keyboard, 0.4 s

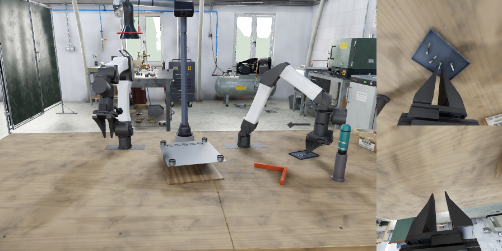R -324 359 1130, -1 92 -38, 100 0 -3, 25. L 553 475 1263, 0 100 0, 64 0 77, 10. Camera 502, 0 27 96, 100 0 0

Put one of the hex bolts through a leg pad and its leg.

L> f7 w1 e1
